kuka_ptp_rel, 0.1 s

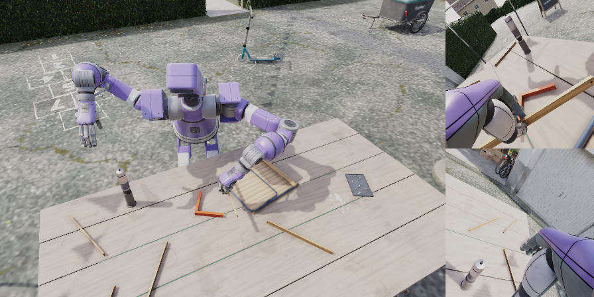R joints 72 125 -7 113 121 -72 16, 370 -384 381, 0 0 -100, 100 0 0, 96, tips 15 -12 123, 21 106 124, 4 106 125, -13 107 122. L joints 106 58 -67 111 102 -68 -31, 478 141 114, 0 1 -100, -19 98 1, 1, tips 15 -41 123, 23 -57 125, 6 -57 124, -10 -43 56. Torso joints 307. Base. Camera 1312 56 1063, -76 6 -64, 9 100 -1

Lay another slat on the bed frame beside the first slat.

R: PTP_REL {A1 0.18, A2 0.18, A3 0.13, A4 0.25, A5 0.12, A6 -0.05, A7 0.19}
L: PTP_REL {A1 -0.08, A2 0.33, A3 0.09, A4 0.23, A5 0.14, A6 0.09, A7 -0.12}
L: GRIP(0.0)
SET_base({forward -5.3, left 5.4, turn_left 1.34})
